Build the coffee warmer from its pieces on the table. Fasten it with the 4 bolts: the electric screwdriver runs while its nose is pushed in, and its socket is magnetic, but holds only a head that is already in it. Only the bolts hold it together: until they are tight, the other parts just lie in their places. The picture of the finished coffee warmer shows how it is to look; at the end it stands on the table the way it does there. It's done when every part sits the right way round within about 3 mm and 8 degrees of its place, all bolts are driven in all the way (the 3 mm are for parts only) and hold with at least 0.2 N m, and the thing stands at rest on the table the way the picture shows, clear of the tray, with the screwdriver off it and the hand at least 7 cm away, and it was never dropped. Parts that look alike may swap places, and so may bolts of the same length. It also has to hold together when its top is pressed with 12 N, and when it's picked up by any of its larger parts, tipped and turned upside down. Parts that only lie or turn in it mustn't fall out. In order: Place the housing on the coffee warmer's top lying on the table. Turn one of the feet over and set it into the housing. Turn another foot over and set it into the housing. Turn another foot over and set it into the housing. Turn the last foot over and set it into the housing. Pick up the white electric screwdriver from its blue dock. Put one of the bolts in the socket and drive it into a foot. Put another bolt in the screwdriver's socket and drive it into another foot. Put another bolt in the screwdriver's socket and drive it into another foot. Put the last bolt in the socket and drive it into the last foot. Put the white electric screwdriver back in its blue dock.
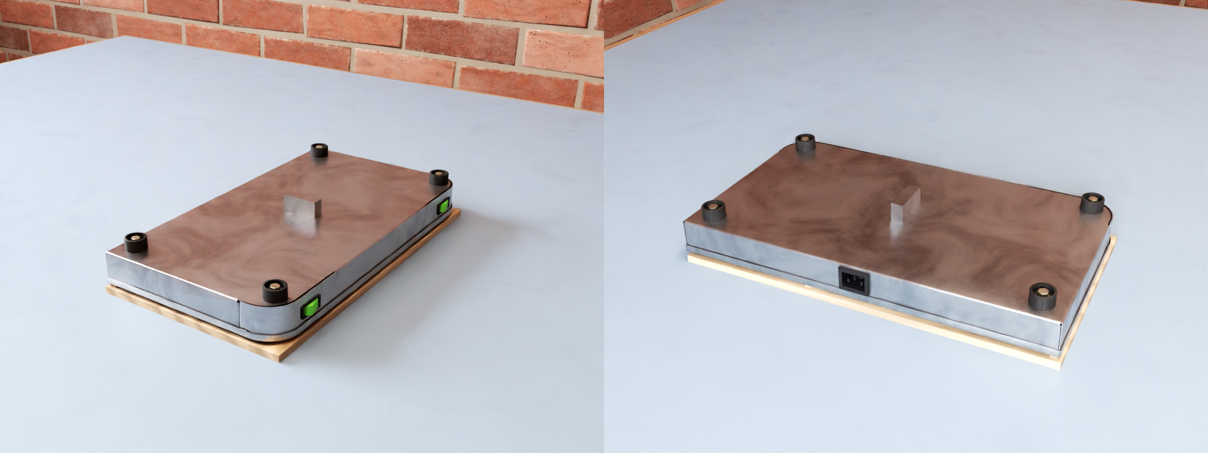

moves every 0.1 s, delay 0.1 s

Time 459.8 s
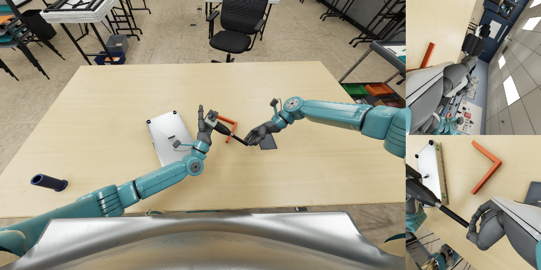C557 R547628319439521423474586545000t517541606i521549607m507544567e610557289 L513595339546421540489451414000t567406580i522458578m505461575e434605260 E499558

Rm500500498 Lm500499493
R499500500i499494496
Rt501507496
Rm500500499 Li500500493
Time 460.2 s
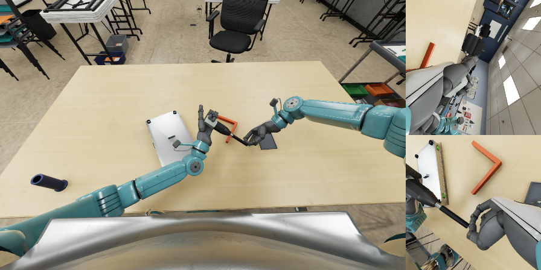C557 R547628319440522423474586545000t517541606i521550607m507544565e610557290 L513595339546421540489451414000t567406580i522459578m505461575e434605260 E499558

hold
R502501500t503503497i501498497m500500502
R504501501t502497499i499506499
R507501502t502493500i499510500m500500506
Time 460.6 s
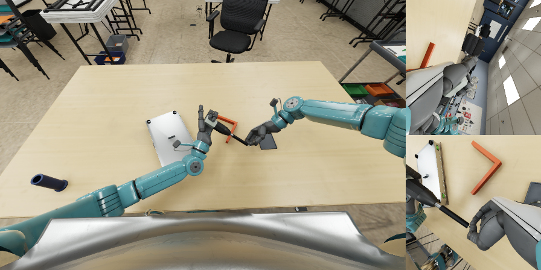C557 R547628319440522423474586545000t516541606i520550607m507544566e610557290 L513595339546421540489451414000t567406580i521459577m505461574e434605260 E499558

R509501502t501493501i498510501m499500506
R510501502m500500503
R508501501m500500502
Rm500500502 L500499500500500500500
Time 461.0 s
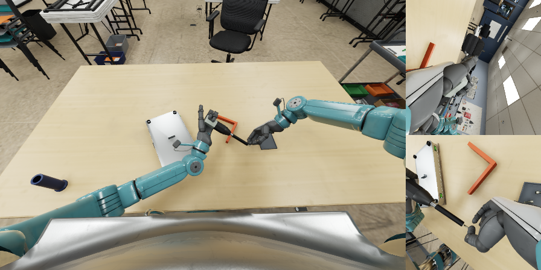C557 R551628320439522423474585545003t518534606i518560607m506544571e610558289 L513595339546420540489451414000t567406580i521459577m505461574e434605260 E499558

R501500500t500499500m500500503
hold
hold
hold
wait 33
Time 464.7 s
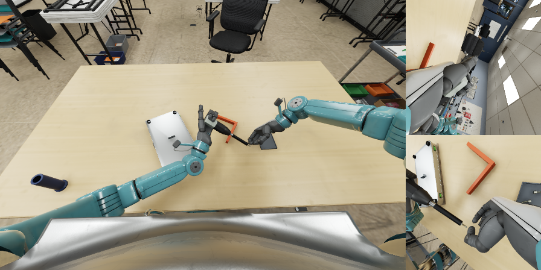C557 R551628320440522423474586545004t518533606i518561608m507544574e610558289 L513594339546420539489451414000t567406580i521459577m505461574e434605260 E499558

hold
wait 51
R501500500
R503500502 L498498501
R506500504 L495497502
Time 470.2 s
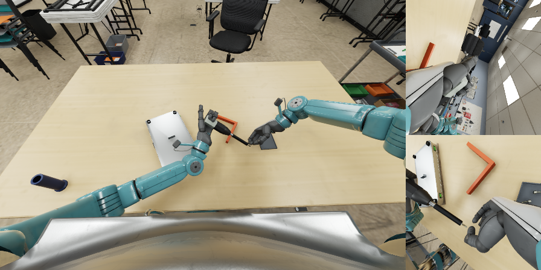C557 R552628320440522423474586545004t518533606i518561608m507544574e610558289 L513594339546420539489451414000t567406580i521459577m505461574e434605260 E499558

R510500507501499500500 L493495503
R512499509503498499500 L490493504500500501500
R513500511505498499500 L487490504500499504500
R512501512509496498500 L482487505500499508500
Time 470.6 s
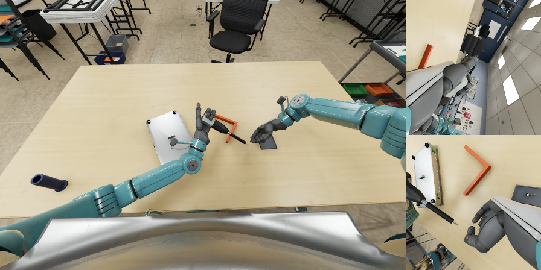C557 R555628323441523423474585546004t518533606i518561608m507544574e609558290 L510593340546421539489451413000t567406580i521459577m505461574e431604260 E499558

R509502511513494497500 L480483506500500511500
R507502511515493497500 L478481507500500514500e471495496
R506504510516493497500e505492499 L476482507500501516500
R506505510517493497500 L475483508500503516500
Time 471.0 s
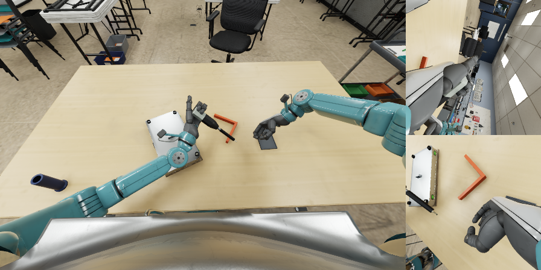C557 R560630328447538424472577558004t518533606i518561608m507544574e610557290 L502587343558429540498450413000t567406580i521459577m505461574e421603258 E499558

R505504510518492497500 L474485508501506515500
R504505509517492497500 L473487509501508514500
R505505509517493497500 L471491511501509513500
R505505508516493497500 L473492511501509511500e480488497
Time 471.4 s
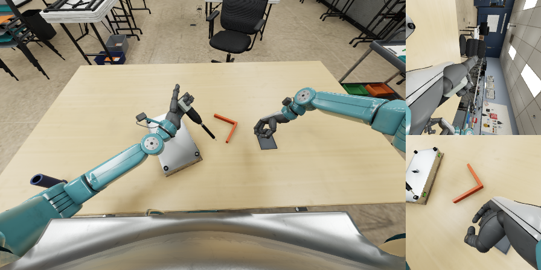C558 R563635329456558431469562572004t518533606i518561608m507544574e612557284 L493584344576443533501451413000t567406580i521459577m505461574e406599259 E499558

R505504507514494497500 L477494509501508508500e505511482
R504503506512495498500 L479498507501507507500
R504502507511495498500 L478502508501506507500
R506503508513494498500 L474498509504508506500
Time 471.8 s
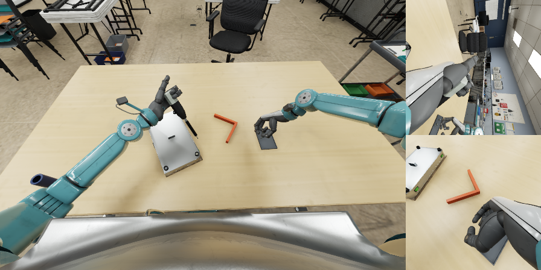C557 R565635336466573441463547580004t518533606i518561608m507544574e614554287 L482579349585454524498452412000t567406580i521459577m505461574e405597255 E499558

R508503508515493497500 L471498510505509507500
R509503509517493496500 L468497509507510508500
R510502511517493496500 L466497509509511508500
R511502511517492496500e506498494 L466499508511511508500
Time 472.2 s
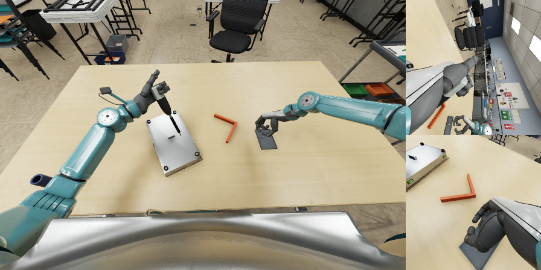C558 R569640336473586456458531585004t518533606i518561608m507544574e617556280 L472582350592462508490458410000t566406580i521459577m505461574e405600255 E499558

R512503512517492496500 L468499506512511508500
R513504513517492496500 L471499504513510508500
R513506512516492496500 L473500503514509508500
R514509512516492495500 L475501502514508508500
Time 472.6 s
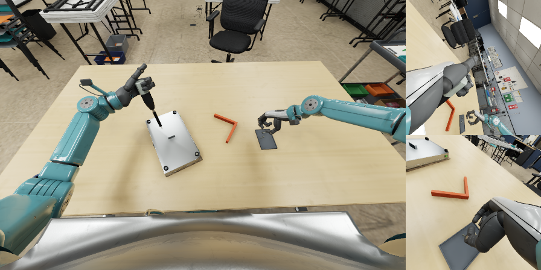C558 R574641342483596476449512585004t518533606i518561608m507544574e619557277 L458582352595472487479473406000t566406580i521459577m505461574e405596263 E499558

R514510513517492495500 L477501501515507507500
R513510511515493495500 L482505499514506506500
R511510509512494496500 L487508499511505506500
R508508507509496497500 L491510499508504505500
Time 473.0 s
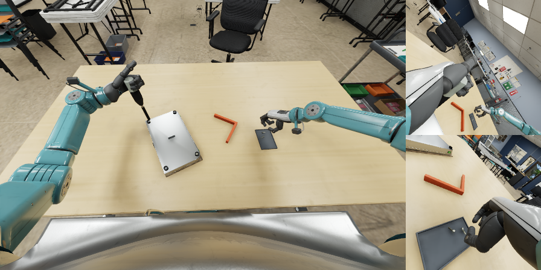C558 R580645348492600497440497580004t518533606i518561608m507544574e620561274 L449584352595485473471491405000t566406580i521459577m505462574e405591271 E499558

R505505504506497498500 L495511499505502503500
L498510500
R500501500501500500500 L500507500501501501500
R500500500
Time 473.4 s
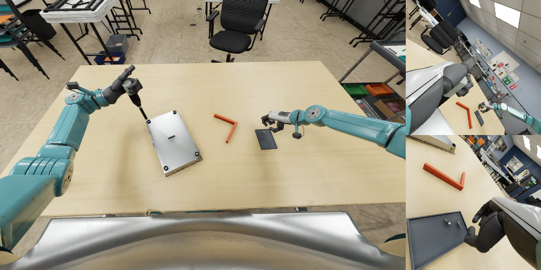C558 R583648351495600506436492577004t518533606i518561608m507544574e620564273 L446589352595491469469497405000t566406580i521459577m505462574e405589274 E499558

R500500500 L501501500
hold
hold
hold
hold
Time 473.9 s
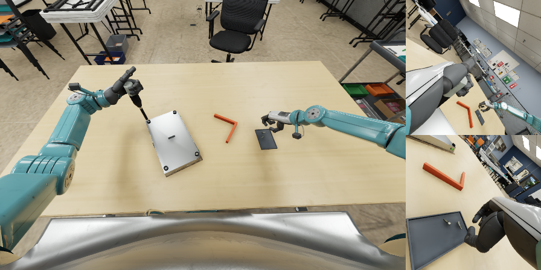C558 R583648351495600506437492577004t518533606i518561608m507544574e620564273 L446590352594492468468497405000t566406580i521459577m505462574e406589274 E499558

hold
L500500499501500501500
hold
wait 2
L500499500
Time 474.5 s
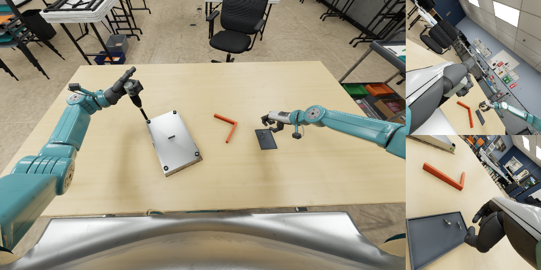C558 R583648351495600506437492577004t518533606i518561608m507544574e620564273 L446590352594492468468498405000t566406580i521459577m505462574e406589274 E499558

hold
hold
hold
hold
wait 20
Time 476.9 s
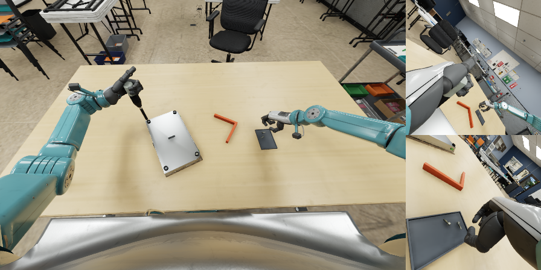C558 R583648351495600506437492577004t518533606i518561608m507544574e620564273 L446590352594492468468497405000t566406580i521459577m505462574e406589274 E499558

hold
hold
hold
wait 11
L499500502
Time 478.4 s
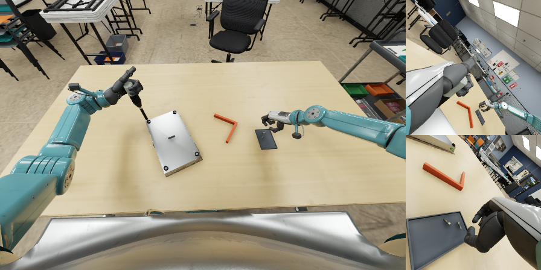C558 R583648351495600506437492577004t518533606i518561608m507544574e620564273 L446590352594492468468497405000t566406580i521459577m505462574e406589274 E499558

L499500503
L499501504
L499501504
L500502502
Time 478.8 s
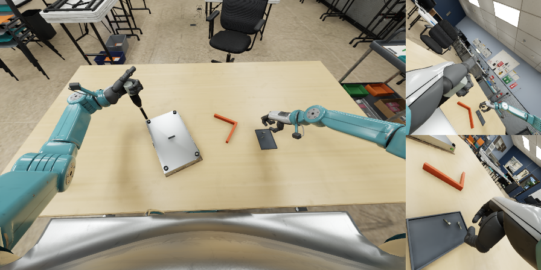C558 R583648351495600506437492577004t518533606i518561608m507544574e620564273 L446590353594492468468497405000t566406580i521459577m505462574e407588276 E499558

L500503501
L500502500
L500501500
hold
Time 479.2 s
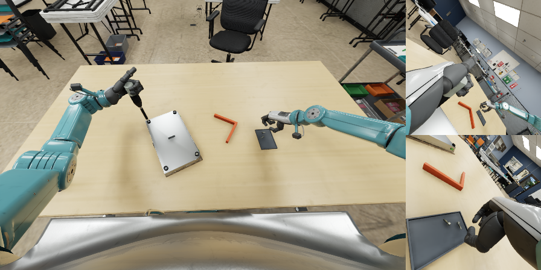C558 R583648351495600506437492577004t518533606i518561608m507544574e620564273 L445591353594492468468497405000t566406580i521459577m505462574e407587277 E499558

hold
hold
hold
hold
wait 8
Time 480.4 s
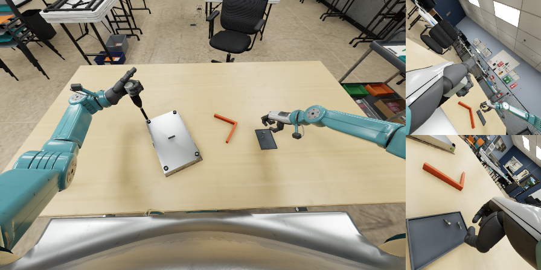C558 R583648351495600506437492577004t518533606i518561608m507544574e620564273 L445592353594492468468497405000t566406580i521459577m505462574e407587277 E499558

hold
hold
hold
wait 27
L501500500
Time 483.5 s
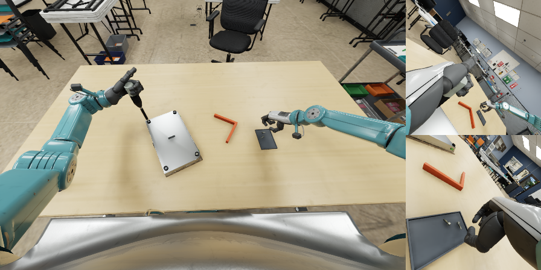C558 R583648351495600506437492577004t518533606i518561608m507544574e620564273 L445592353594492468468497405000t566406580i521459577m505462574e407587277 E499558

L501501499
L501502499
hold
hold
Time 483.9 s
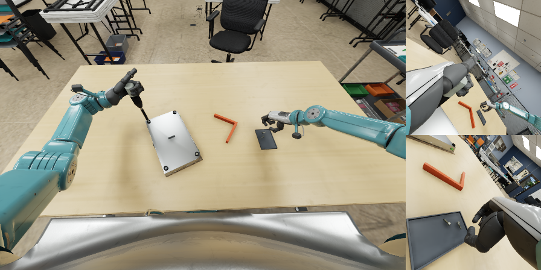C558 R583648351495600506437492577004t518533606i518561608m507544574e620564273 L446592353594492468468497405000t566406580i521459577m505462574e407588277 E499558

L500500500
L500501500
hold
hold
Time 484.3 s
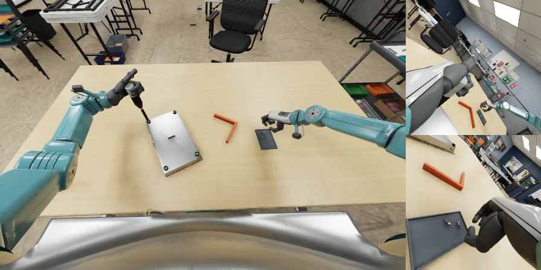C558 R583648351495600506437492577004t518533606i518561608m507544574e620564273 L446593353594492468468497405000t566406580i521459577m505462574e408588277 E499558

hold
L499500500
hold
L500501500
hold
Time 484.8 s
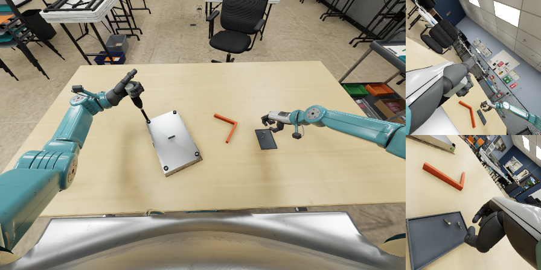C558 R583648351495600506437492577004t518533606i518561608m507544574e620564273 L445593353594492468468498405000t566406580i521459577m505462574e408587277 E499558

L501501500
hold
L501501500
hold
